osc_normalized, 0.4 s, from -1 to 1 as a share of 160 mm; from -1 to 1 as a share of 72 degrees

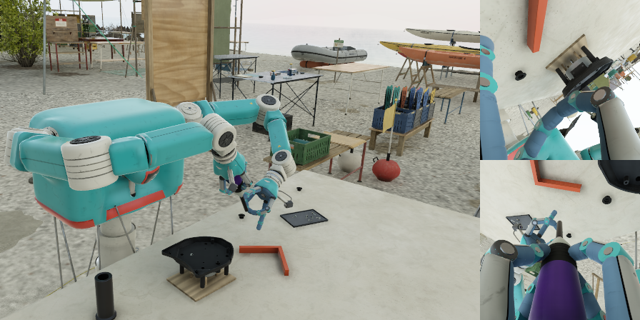R 420 95 259, -14 57 -81, -99 -5 14, 28, tips 0 -22 120, 21 0 119, 0 19 120, -21 0 120. L 391 215 115, 0 -82 -58, 100 1 -1, 0, tips 0 5 110, 84 0 118, 0 -5 110, -84 0 117. Base. Camera 1049 -732 675, -57 76 -32, 79 61 5

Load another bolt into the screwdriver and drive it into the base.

[0.000, -0.403, 0.073, -0.275, 0.026, -0.274, 0.79, 0.000, 0.000, 0.000, 0.000, 0.000, 0.000, 0.000, 0.000, 0.000, 0.000, 0.000, 0.000, 0.016, 0.381, -0.038, 0.117, 0.267, 0.283, 0.94, 0.000, 0.023, 0.006, 0.036, 0.000, -0.029, 0.000, -0.022, 0.006, -0.048, 0.000, -0.033, 0.000, 0.000, 0.000]
